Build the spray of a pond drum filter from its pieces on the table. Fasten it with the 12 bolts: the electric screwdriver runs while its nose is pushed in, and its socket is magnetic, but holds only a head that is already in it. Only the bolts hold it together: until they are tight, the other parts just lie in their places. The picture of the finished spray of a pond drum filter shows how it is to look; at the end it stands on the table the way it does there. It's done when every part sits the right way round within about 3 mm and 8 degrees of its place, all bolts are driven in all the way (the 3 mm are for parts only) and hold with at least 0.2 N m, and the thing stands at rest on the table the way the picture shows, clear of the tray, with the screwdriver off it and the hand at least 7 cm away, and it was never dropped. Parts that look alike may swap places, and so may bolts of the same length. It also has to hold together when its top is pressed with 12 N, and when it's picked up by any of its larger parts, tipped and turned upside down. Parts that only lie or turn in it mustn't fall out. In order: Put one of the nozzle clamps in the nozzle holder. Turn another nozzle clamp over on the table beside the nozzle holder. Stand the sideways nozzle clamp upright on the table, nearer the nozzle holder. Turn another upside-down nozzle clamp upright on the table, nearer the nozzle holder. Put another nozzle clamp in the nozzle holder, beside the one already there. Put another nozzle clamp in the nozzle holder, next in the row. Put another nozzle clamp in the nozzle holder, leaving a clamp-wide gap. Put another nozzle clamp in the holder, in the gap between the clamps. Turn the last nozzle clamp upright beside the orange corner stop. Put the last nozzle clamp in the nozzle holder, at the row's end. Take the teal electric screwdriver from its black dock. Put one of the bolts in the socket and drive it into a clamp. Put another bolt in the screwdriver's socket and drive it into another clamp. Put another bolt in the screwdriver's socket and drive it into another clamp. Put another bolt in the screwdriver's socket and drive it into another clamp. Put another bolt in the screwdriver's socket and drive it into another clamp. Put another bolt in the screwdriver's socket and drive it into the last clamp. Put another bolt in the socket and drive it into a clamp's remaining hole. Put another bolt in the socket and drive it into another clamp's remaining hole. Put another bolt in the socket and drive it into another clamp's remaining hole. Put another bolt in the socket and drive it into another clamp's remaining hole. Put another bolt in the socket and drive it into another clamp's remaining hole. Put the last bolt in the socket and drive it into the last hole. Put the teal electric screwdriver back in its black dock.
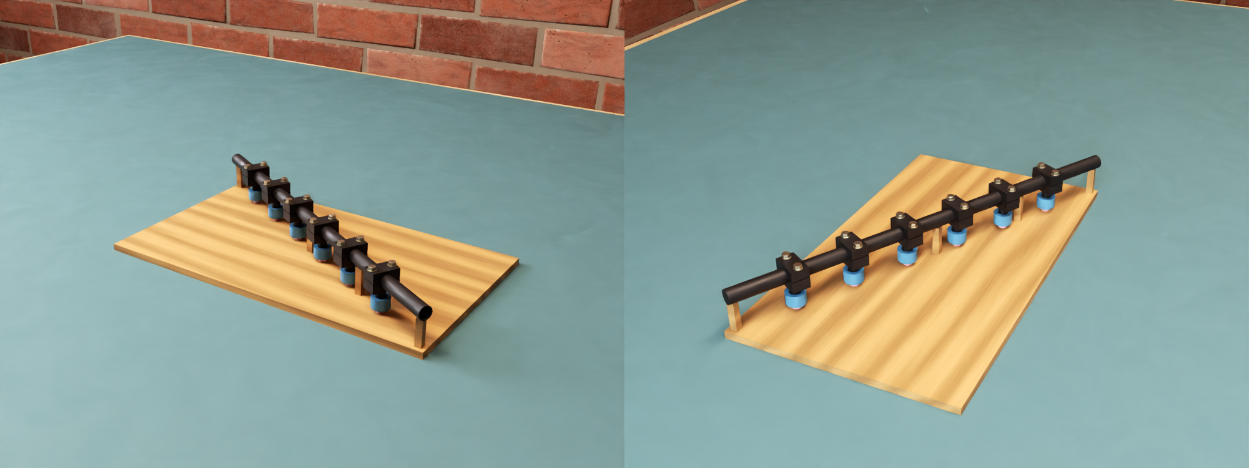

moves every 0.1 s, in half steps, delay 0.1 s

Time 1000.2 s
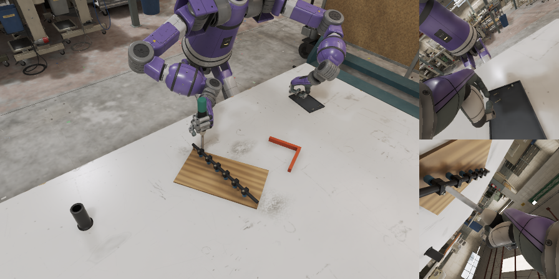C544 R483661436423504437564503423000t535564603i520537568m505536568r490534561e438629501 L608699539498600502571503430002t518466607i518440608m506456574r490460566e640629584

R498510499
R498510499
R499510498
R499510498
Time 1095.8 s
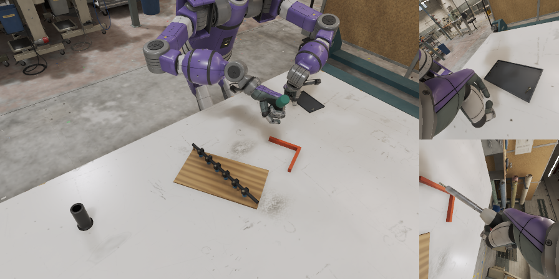C544 R555651430515562423598499518000t535564603i520537568m505536567r490534561e456621488 L600699523509599491501491400002t518466606i518441608m507456574r490460566e628625561

R436502482477528507500 L562502485509470510500
R435504484477530507500e472506517 L554500485509472508500
R433506485477530507500 L542500487506478506500
R433506485475528508500m501508493 L529500491504486505500
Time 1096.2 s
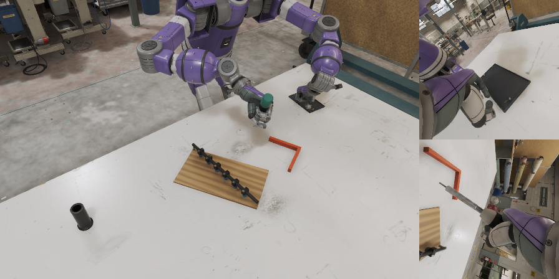C544 R541650425495548413600505497000t535564603i520537568m505536567r490534561e450622492 L613699520502600500523500403002t518466606i518441608m507456574r490460566e627627561

R435508484477528507500 L516502497502492501500
R436504484477528507500
R434504483477530507500 L502500499
R434506483477530507500
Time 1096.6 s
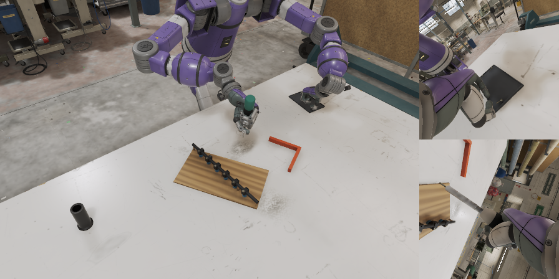C544 R526650421474532409597508476000t535564603i520537568m506536567r490534561e445625495 L617699519500600503530503405002t518466606i518441608m507456574r490460566e626628560

R434506483477528507500m500508493
R434508483477528507500
R438510483477528507500e498510501
R447512485481524506500 Le501496498
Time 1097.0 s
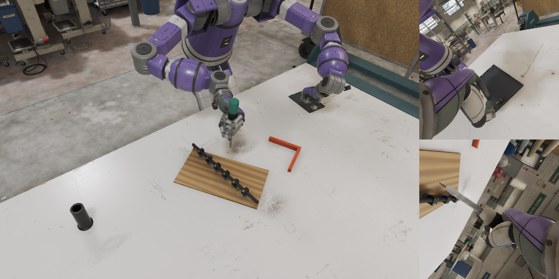C544 R511651418454514412589506455000t535564603i520538568m506536567r490534561e443628497 L617699519500600503530502405002t518466606i518441608m507456574r490460566e626628560

R463514488487518504500m499508494
R477518494492510502500
R489522497498504501500
R496512499
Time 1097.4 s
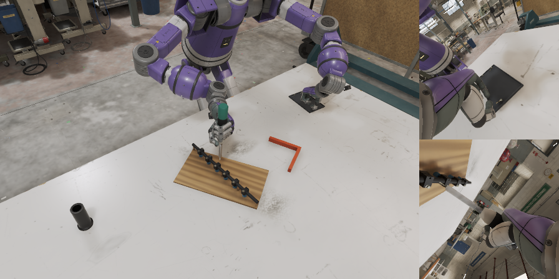C544 R502654416443503418582504443000t535564603i520538568m505537567r490534561e444629497 L617699519500600503530502405002t518466606i518441608m507456574r490460566e626627560

R500508500m500508493
hold
R500500500501502498500
hold
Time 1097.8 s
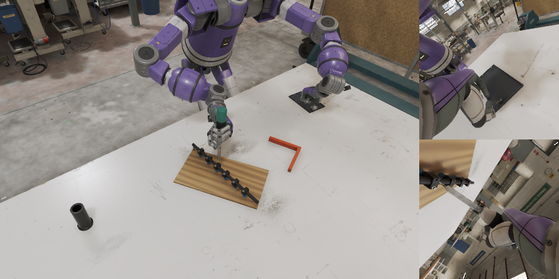C544 R501656415443502418582503443000t535564603i520538568m505537567r490534561e444630497 L617699519500600503530502405002t518466606i518441608m507456574r490460566e626627560

hold
Rr500510493
hold
hold
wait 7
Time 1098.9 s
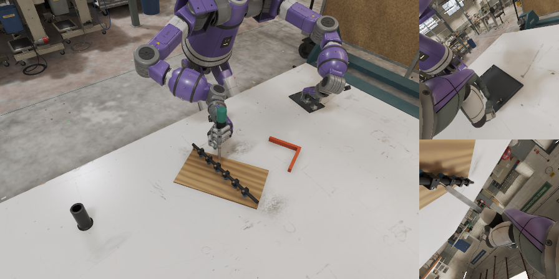C544 R501656415442503419581503442000t535564603i520538568m505537567r491535561e444630497 L617699519500600503530502405002t518466606i518441608m507456574r490460566e626627560

Rr499510493
hold
hold
Rm501508493
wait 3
Rm500508493
hold
hold
R500502500m499508493
R501506502
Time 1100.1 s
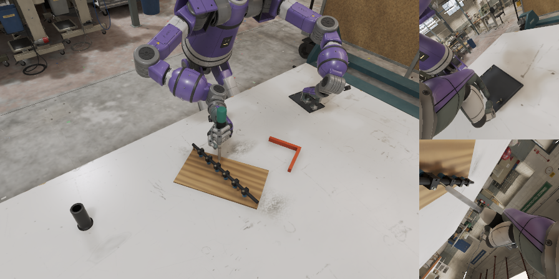C544 R501656415442503419581503442000t535564603i520538568m506537567r491535561e444630497 L617699519500600503530502405002t518466606i518441608m507456574r490460566e626627560

R501506502r498509492
R500506500
R500506500
hold
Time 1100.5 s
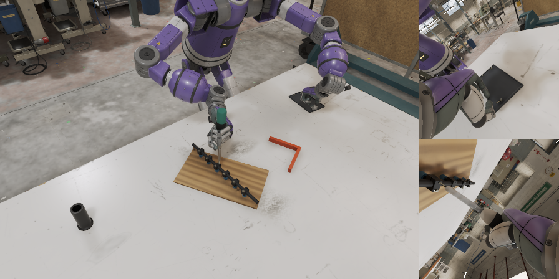C544 R501658415442503419581503442000t535564603i520537568m505537567r490534560e445631497 L617699519500600503530502405002t518466606i518441608m507456574r490460566e626627560

R500502500
Rr500510493
hold
hold
hold
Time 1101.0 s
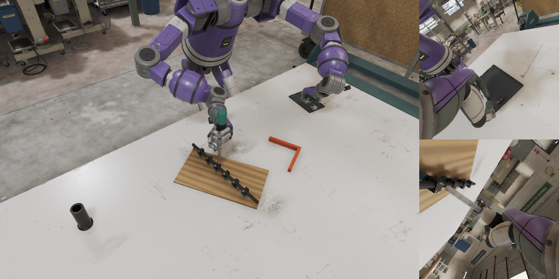C544 R502658415442503419581503442000t535564603i520538568m505537567r490534561e445631497 L617699519500600503530502405002t518466606i518441608m507456574r490460566e626627560

hold
R500504500
R501506502m501508493
R501508502
R500504500
R499504498
